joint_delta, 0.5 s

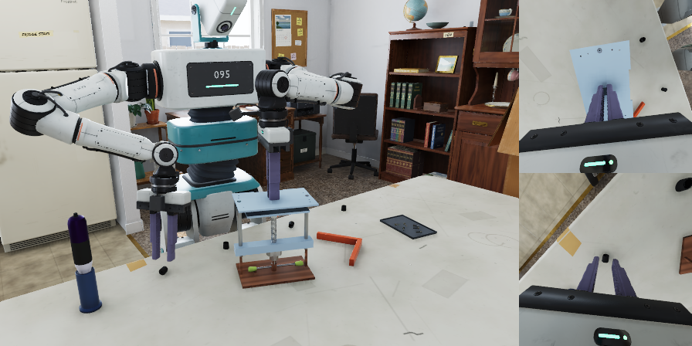R joints 79 55 -116 131 -129 75 -54, 329 -248 49, 15 -13 -98, 65 76 0, 30. L joints 83 11 -79 85 -98 99 -32, 462 1 214, 0 0 -100, -97 26 0, 8. Torso joints 401. Base. Camera 1258 -416 542, -86 41 -29, 44 90 -2

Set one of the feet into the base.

R500500500501499500501500 L493500495500494493504493 B500500500
